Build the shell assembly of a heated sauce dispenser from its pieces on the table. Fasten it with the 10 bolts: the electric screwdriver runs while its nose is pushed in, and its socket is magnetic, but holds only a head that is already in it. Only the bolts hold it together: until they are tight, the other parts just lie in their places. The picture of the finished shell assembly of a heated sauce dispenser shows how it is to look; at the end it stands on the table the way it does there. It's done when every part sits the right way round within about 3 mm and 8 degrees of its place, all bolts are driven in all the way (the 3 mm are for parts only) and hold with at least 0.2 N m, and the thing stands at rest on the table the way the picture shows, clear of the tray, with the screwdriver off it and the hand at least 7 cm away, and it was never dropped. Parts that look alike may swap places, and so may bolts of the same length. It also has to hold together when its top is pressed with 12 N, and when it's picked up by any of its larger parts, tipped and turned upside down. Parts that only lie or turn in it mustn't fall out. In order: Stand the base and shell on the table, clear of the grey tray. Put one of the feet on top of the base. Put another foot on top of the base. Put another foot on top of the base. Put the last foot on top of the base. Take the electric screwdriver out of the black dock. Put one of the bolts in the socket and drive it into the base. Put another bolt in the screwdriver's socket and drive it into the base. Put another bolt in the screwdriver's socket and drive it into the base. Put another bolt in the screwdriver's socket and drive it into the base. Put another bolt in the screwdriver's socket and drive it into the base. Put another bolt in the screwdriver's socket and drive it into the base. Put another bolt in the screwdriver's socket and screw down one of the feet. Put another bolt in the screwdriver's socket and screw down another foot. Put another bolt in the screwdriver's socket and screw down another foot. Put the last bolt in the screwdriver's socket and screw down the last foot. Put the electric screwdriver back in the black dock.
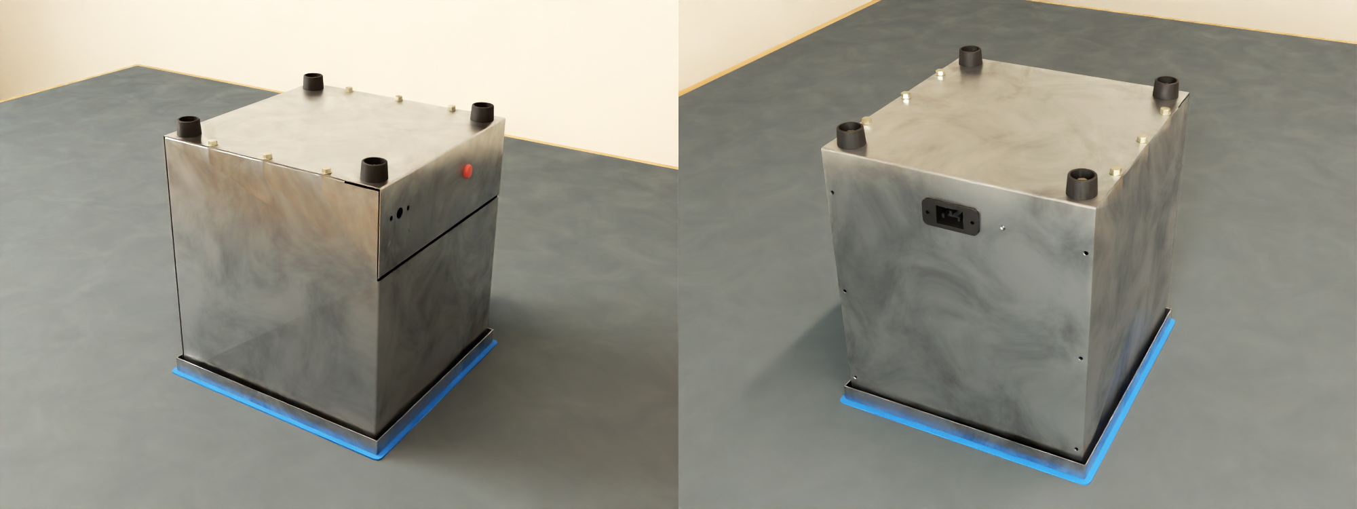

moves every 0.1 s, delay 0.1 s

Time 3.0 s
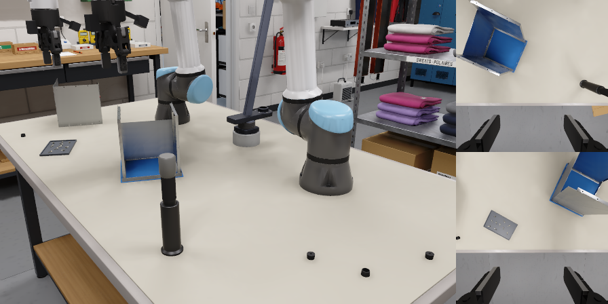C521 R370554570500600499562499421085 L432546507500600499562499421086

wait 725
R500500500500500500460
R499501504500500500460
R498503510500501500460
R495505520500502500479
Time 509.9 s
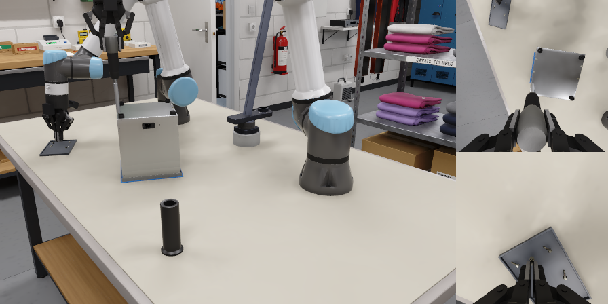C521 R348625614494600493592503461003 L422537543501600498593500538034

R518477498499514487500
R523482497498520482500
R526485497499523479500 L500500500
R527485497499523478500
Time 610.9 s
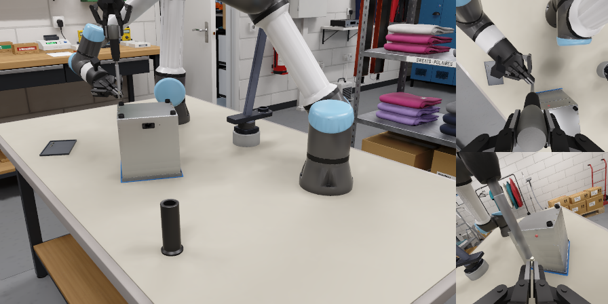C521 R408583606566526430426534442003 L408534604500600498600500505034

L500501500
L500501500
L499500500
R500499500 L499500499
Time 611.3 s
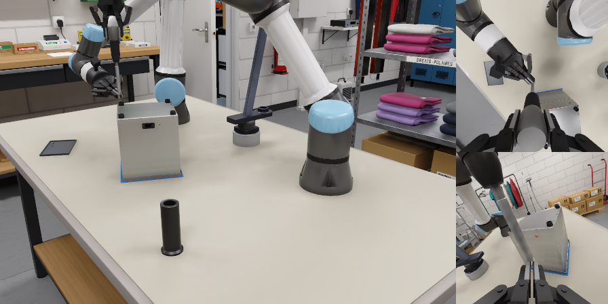C521 R408583606566526430426534442003 L408534603500600498600500505034

L498500499
R500500500500500500495
L499500499
L499500499
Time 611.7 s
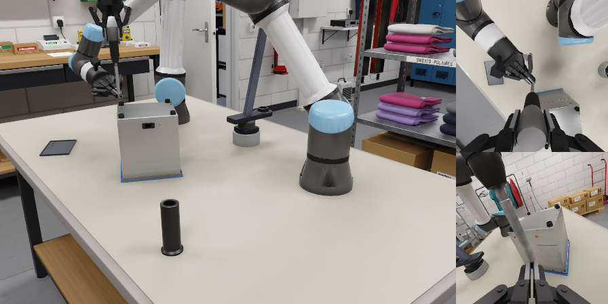C521 R408583606566526430426534442002 L408535603500600498600500505034

L499500499
R500500500499500501500 L499500499
R499500499495500506500
R498500499492500511500
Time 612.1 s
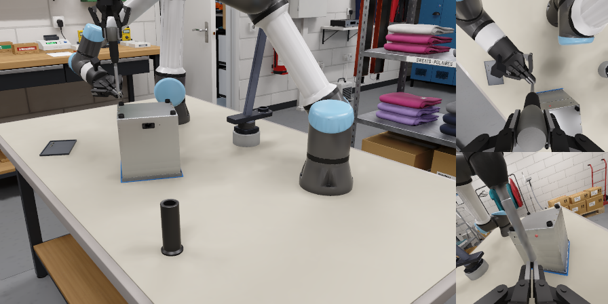C521 R408583606566526430425533442002 L407535603500600498600500505034

R498500499491500512500
R499500499490500512500
R499500499490500512500 L501500501
R499499499492501510500 L501500501500501500500
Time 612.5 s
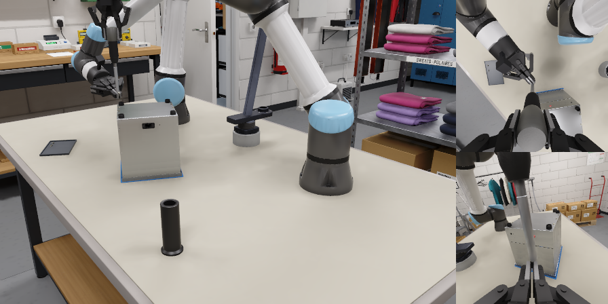C521 R407584605562527426422512439002 L407535603500600498600500505034

R499499499496501506500 L501500501500507500500
L500499501500512500500
R500500500 L500499501500513501500
L500500500500514500500
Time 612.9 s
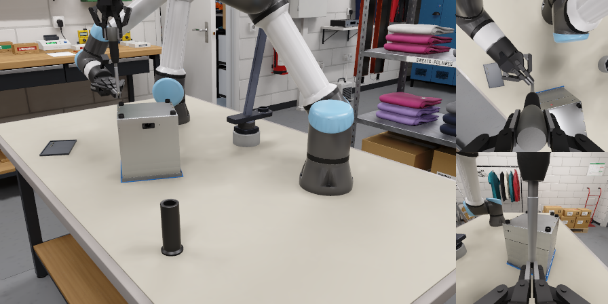C521 R407583605558528424421499439002 L408535603500600498600500495034

L500500500500514500500
L500500500500512500500
hold
hold
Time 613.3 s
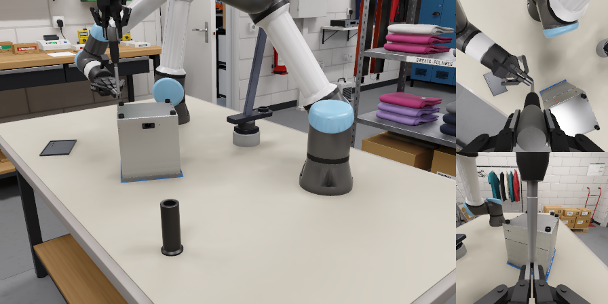C521 R407584605558528424421499439002 L408535603499600498597500475034

hold
hold
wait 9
R500500500499499500514
R500500500499499500503
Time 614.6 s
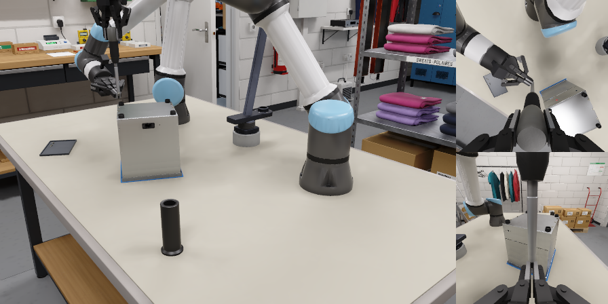C521 R407584605558528424421499439005 L408535603499600498597500474034

R500500500500500500500 L500499500
hold
L500496500
L500492500500501500500
